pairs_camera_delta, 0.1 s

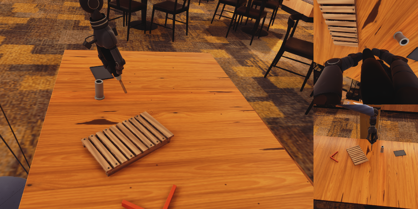R -158 -140 983, 21 75 63, -62 -39 67, 15, tips 0 -18 174, 15 24 178, -15 15 176. Base. Camera 708, 10 -81 -58

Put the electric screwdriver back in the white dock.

position x=-26 y=-32 z=+21 rotation rx=-1.1 ry=-4.0 rz=+4.6 grip=-15 thumb thumb_x=+0 thumb_y=+17 thumb_z=-7 index index_x=+0 index_y=-20 index_z=-7 middle middle_x=+0 middle_y=-10 middle_z=-4 | base forward=+0 left=+0 turn_left=+0.0
